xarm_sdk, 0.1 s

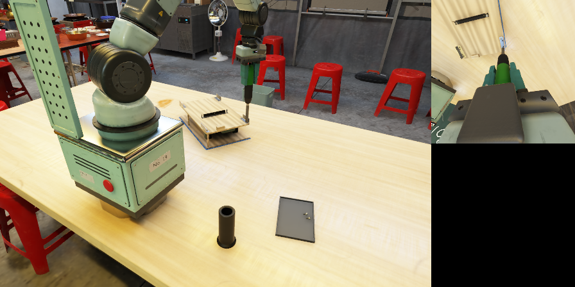R 484 -124 237, 1 2 -100, 85 -53 0, 30. Camera -430 -567 579, 72 46 -51, 54 -84 -1
arm.set_servo_cartesian([484.4, -123.5, 237.2, -179.9, -1.1, 57.7])
arm.set_gripper_position(274)

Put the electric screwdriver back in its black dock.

arm.set_servo_cartesian([484.3, -123.7, 233.6, -180.1, -1.2, 57.7])
arm.set_gripper_position(0)
